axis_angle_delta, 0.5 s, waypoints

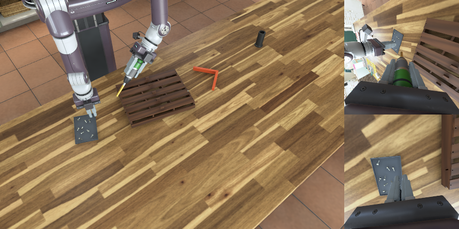R 406 -178 74, -3 4 -100, 18 98 4, 8. L 395 26 204, 8 -69 -72, 9 72 -69, 33. Base. Camera 1247 -292 1022, -54 33 -77, 51 86 1

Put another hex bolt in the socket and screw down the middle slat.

right position: -0.6 -2.2 -2.9; rotation: -0.39 -0.28 0.88 6.3; gripper: 0.9
left position: -0.1 -0.3 0.0; rotation: -0.97 -0.23 0.04 0.7; gripper: 0.1
base: 0.0 0.0 0.0
